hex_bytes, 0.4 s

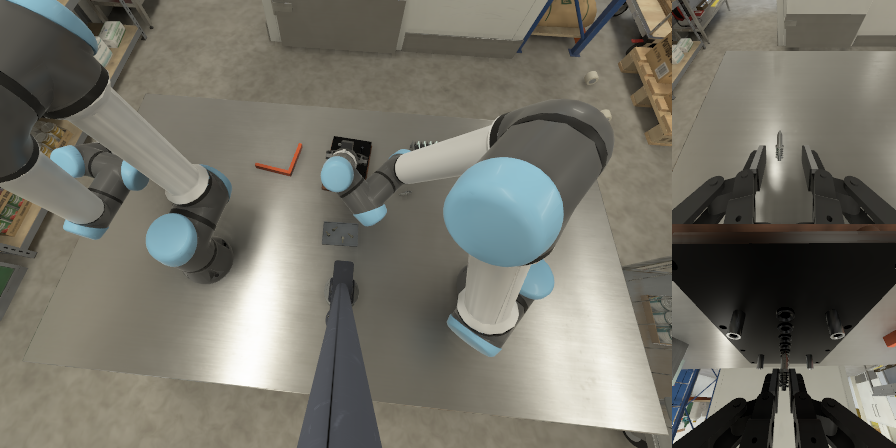R 41 744 531, 14 70 70, -98 0 20, 11. L -639 772 583, 7 71 70, 99 0 -10, 40. Camera 838, 0 93 36, 100 0 0

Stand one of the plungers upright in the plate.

88180887B800800800FEF800800800800800800889
